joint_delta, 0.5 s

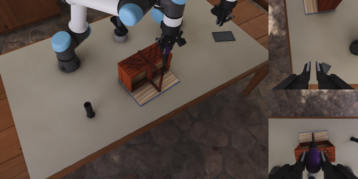R joints 28 17 66 83 90 27, 541 -17 383, 0 -1 -100, 0 -100 1, 34. L joints -15 -13 105 93 90 75, 477 392 322, 0 1 -100, -100 0 0, 14. Camera 1093 -509 1119, -48 27 -83, 49 87 0

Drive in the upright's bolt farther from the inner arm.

R499500508506497499490
